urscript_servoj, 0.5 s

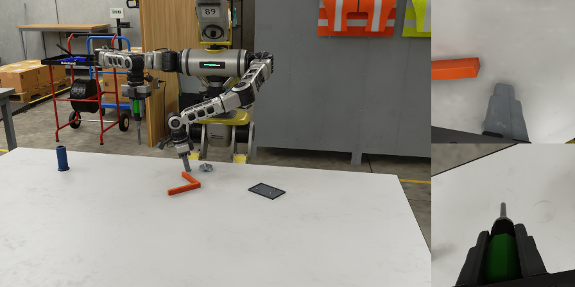R joints 102 62 -95 116 -82 92 -120, 391 -252 227, 1 0 -100, 11 99 0, 27. L joints 76 -5 -104 60 -96 85 3, 435 -34 19, -8 19 -98, -91 -42 -1, 0. Torso joints 396. Base. Camera 2005 431 697, -92 -20 -33, -21 98 -1
servoj([1.7850, 1.0738, -1.6652, 2.0237, -1.4385, 1.6070, -2.0877]) # right
rq_move(192) # right
servoj([1.3209, -0.0951, -1.8093, 1.0552, -1.6764, 1.4765, 0.0566]) # left
rq_move(255) # left
set_torso([0.396])
set_base([0.000, 0.000, 0.0000])

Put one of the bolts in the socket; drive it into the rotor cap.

servoj([1.7862, 1.0763, -1.6637, 2.0260, -1.4384, 1.6062, -2.0878]) # right
rq_move(255) # right
servoj([1.3403, -0.0801, -1.8056, 1.0864, -1.6612, 1.5122, 0.0669]) # left
rq_move(223) # left
set_base([0.000, 0.000, 0.0003])
